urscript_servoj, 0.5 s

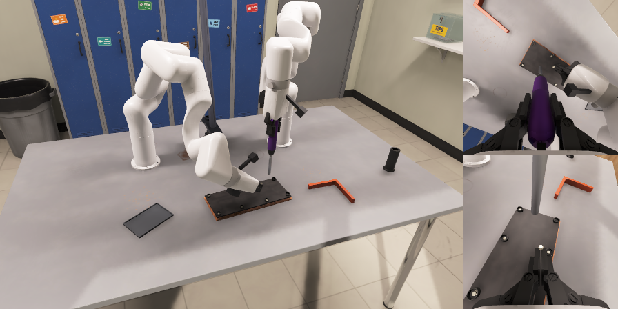R joints 55 29 -32 119 83 66 33, 461 34 82, -20 77 -61, 93 35 14, 2. L joints 32 -10 1 116 0 74 70, 422 101 300, 1 0 -100, 61 -79 1, 30. Camera 1318 -363 816, -80 28 -54, 32 95 2
servoj([0.9577, 0.5113, -0.5563, 2.0705, 1.4564, 1.1442, 0.5696]) # right
rq_move(250) # right
servoj([0.5531, -0.1765, 0.0114, 2.0256, -0.0014, 1.2883, 1.2261]) # left
rq_move(170) # left

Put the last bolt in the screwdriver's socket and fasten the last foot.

servoj([0.9984, 0.5623, -0.5351, 1.9937, 1.5242, 1.1483, 0.7751]) # right
rq_move(255) # right
servoj([0.5531, -0.1766, 0.0113, 2.0231, -0.0011, 1.2908, 1.2259]) # left
rq_move(255) # left
